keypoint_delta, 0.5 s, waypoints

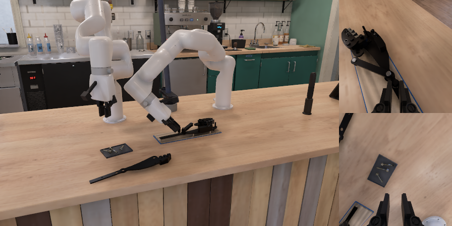R -265 340 1034, -1 100 0, -88 -1 47, 21. L 16 447 1126, 70 71 -8, -12 0 -99, 12. Camera 1268, 0 32 95, 100 1 0

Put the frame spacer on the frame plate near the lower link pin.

L499510500502500511499501487
